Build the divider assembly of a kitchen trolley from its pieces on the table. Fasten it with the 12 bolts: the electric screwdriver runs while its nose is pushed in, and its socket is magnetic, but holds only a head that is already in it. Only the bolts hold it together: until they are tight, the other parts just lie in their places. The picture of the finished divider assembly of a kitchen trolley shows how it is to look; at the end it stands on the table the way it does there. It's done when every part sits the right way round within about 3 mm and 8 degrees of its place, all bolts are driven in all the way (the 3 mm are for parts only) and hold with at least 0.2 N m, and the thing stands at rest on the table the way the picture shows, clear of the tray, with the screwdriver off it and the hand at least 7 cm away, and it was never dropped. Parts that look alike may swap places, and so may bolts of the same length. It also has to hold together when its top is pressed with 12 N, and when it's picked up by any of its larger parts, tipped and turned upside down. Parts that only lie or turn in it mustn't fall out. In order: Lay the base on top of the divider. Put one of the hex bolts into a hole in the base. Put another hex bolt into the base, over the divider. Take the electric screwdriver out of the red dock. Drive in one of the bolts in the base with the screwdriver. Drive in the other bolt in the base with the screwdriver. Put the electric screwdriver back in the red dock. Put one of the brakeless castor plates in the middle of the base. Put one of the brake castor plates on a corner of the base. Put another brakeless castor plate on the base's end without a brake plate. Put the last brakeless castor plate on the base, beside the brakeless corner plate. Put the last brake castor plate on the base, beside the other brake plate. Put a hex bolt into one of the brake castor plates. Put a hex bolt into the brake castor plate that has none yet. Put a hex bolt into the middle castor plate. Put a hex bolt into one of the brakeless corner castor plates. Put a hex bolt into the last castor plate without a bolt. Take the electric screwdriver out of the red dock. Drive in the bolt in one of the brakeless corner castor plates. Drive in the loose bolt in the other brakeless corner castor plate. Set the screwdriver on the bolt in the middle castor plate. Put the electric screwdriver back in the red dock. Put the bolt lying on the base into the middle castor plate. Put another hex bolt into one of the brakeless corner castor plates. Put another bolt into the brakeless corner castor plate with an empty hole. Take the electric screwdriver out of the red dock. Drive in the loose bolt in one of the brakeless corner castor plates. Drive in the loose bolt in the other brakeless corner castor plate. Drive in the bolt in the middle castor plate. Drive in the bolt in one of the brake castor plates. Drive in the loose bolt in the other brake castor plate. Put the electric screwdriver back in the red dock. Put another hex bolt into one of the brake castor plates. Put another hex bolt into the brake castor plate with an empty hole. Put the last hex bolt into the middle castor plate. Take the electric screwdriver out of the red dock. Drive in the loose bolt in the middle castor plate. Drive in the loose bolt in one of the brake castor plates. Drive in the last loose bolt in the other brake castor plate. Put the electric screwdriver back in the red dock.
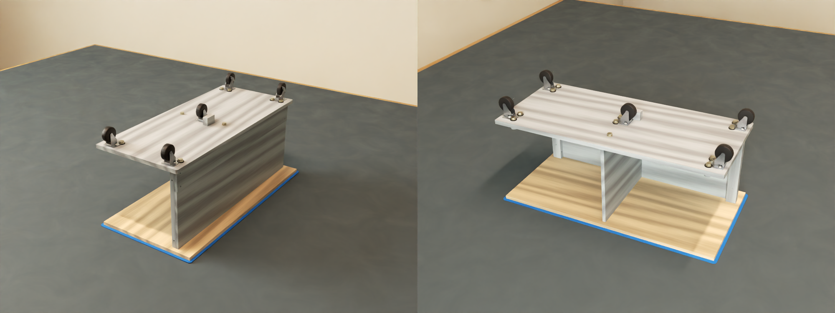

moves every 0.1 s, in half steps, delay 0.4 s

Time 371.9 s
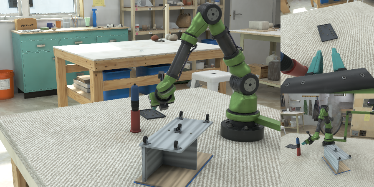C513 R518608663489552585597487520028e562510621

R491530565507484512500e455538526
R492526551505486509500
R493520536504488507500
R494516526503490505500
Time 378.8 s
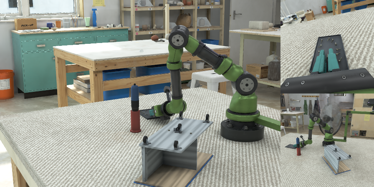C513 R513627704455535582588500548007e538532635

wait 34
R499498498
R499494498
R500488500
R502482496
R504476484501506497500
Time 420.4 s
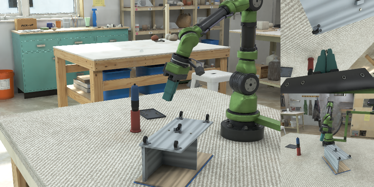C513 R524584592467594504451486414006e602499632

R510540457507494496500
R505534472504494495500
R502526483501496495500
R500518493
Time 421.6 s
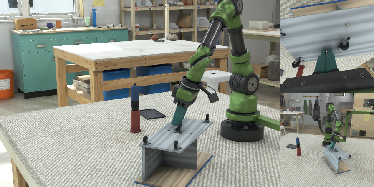C513 R529598568469594513461500408006e581503617

hold
hold
hold
hold
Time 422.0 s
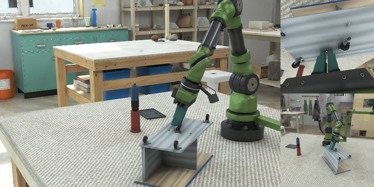C513 R529599568469594513460500408017e581503617

hold
hold
hold
hold
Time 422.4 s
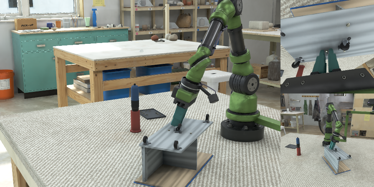C513 R529598568469594513460500408012e581503617

hold
hold
hold
hold
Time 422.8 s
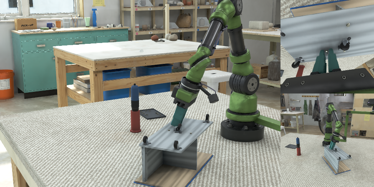C513 R529598568469594513461500408012e581503617

hold
hold
hold
hold
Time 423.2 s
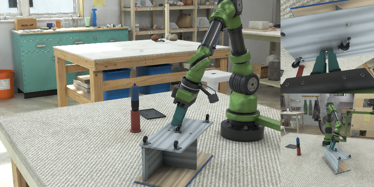C513 R529598568469594513460500408012e581503617

hold
hold
hold
hold
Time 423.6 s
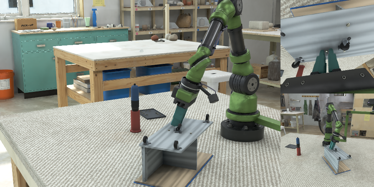C513 R529598568469594513460500408012e581503617

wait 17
R500498500505500509500
R501496502514500529500
R503494501518500543500
R502492499518500547500
R500494500521500548500
R500496500521500548500
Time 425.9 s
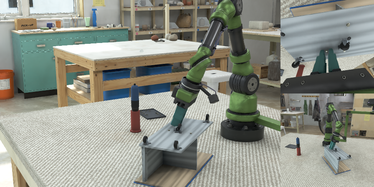C513 R529598568466593515461500408012e582503617

R501496497519498549500
R501496497519498549500
R503496498521500548500
R503500498521500548500
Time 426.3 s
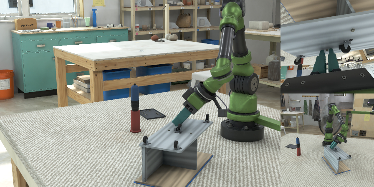C513 R530597568438573527460501408012e583505609

R503500498516500539500
R502500499
R500502500502500503500
hold
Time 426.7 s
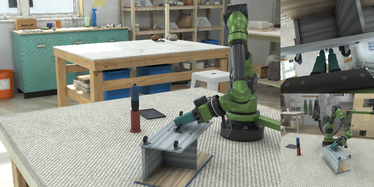C513 R530596568416541536461500408012e584511595

hold
hold
hold
R500502500500500500488
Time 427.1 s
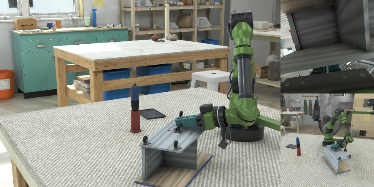C513 R530596568410523538461500408012e585517586

hold
hold
hold
hold
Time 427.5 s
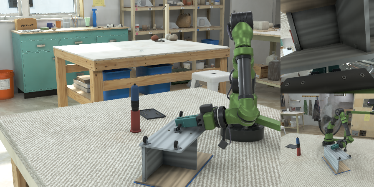C513 R530596568410523538461500408012e585517586

hold
hold
hold
hold
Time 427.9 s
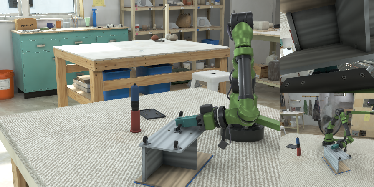C513 R530596568410522538461500408006e585517586

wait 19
R500500500
R500498500
R500492500
R500486500
R501478502496502498500
R500466504492506493500
R496452509481514488500
R494440513469524478500
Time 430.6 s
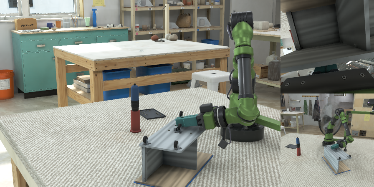C513 R530596568410523538461500408006e585516587

R494440513463532471500
R493452508456534468500
R491468500453536467500
R486484492451538466500
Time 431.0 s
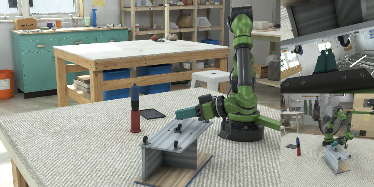C513 R530588569414530541456495410006e586511595

R480494477449538467500
R473498460448538470500
R464500445447536472500
R454500427448536477500
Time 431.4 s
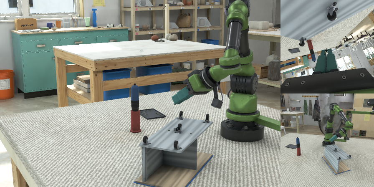C513 R529578570436563545432482429006e587504609

R447506415450536478500
R446520413456536479500
R449532419464534481500
R456544431474530483500
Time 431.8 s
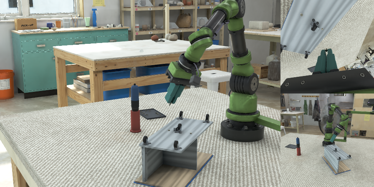C513 R523577562466590528411478460006e581505610

R467552445484524484500
R475552461490518487500
R485546474495514491500
R491536484499510494500
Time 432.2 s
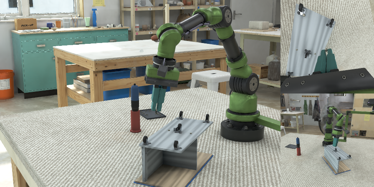C513 R511580544485599503401485493006e567514602

R495522491500504496500
R498510497
hold
hold
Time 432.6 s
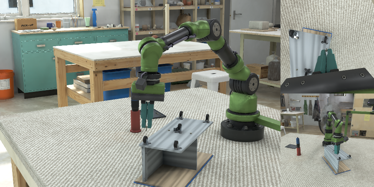C513 R505590535495600496401495509006e558524596

hold
hold
hold
hold
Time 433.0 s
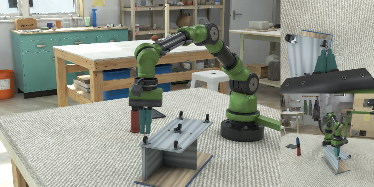C513 R504593533497600496401497511006e556526594

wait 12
R500506500500500496500
R502514499500500491500
R500514500
R500512500
R500510500
R500506500
R500504500
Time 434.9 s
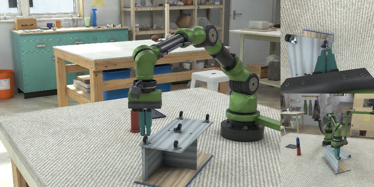C513 R504595533501600496401501511006e555528594

R500504500
hold
R498502501
R498502501
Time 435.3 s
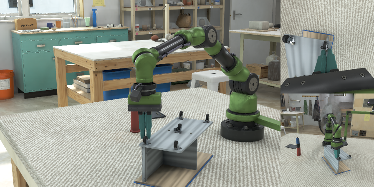C513 R504597533501600495401501511006e555528594

R500502500
R500502500
R500502500
hold
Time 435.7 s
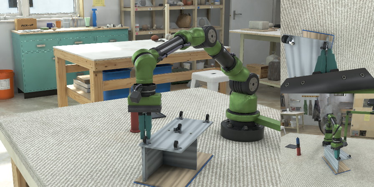C513 R504597533501600495401501511006e555529594

hold
hold
hold
hold
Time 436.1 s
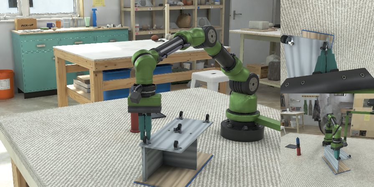C513 R504598533501600495401501511006e554529594

R501502502
hold
R501502502
R500502500
R498504501
R498504501
R500504500
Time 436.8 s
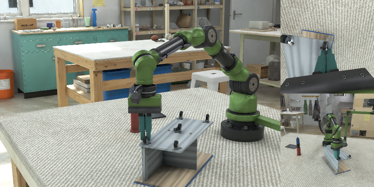C513 R504598534501600495401501511006e555528594

hold
hold
hold
hold
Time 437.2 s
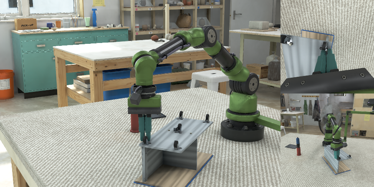C513 R504599534501600495401501511006e554529594

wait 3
R501502497
R500502496
R501502497
R502500499
R503502501
R501502502
R499502503
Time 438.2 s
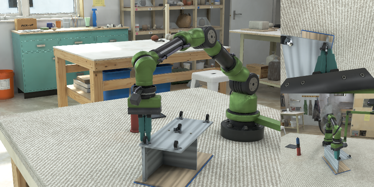C513 R504599533501600496401501511006e554529593

hold
R498502501
R497502499
R499502498
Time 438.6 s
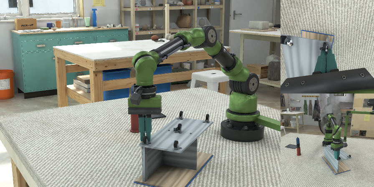C513 R504599533500600495401501511006e554528594

R501504497
R502504499
hold
R501504502
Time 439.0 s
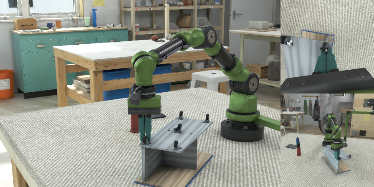C513 R504599533501600495401502511006e554529593

hold
hold
R500504500
hold
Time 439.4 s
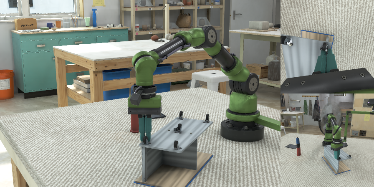C513 R504599533500600495401501511006e554529594

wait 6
R500502500
R500502500500500500514
R500502500500500500506
hold
hold
R499500498
R499496498
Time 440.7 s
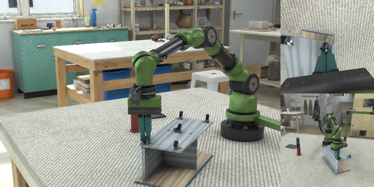C513 R504599533501600495401501511006e554529594

R500490500
R500486500
R500482500e496500505
R500476500
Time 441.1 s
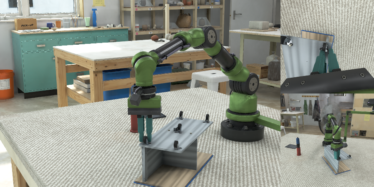C513 R504599533501600495401501511012e554529593

R500472500
R502480499
R500492500
hold
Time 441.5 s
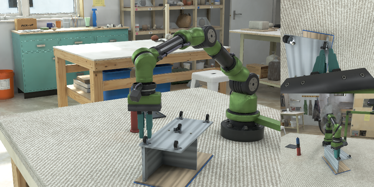C513 R504596533501600495401501511012e554529594

hold
hold
hold
hold
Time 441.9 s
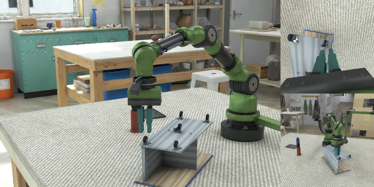C513 R504592533501600495401501511012e555528594

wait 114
R502498503
R501488513
R502474529501500502500
R508460546504500502500
R512450565504500502500
R511448584504500502500
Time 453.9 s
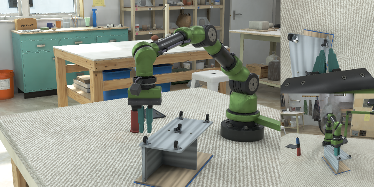C513 R504592534501600495401501511012e555528594

R510452594505502501500
R509462601508502502500
R507472604508502502500
R504482608510502501500
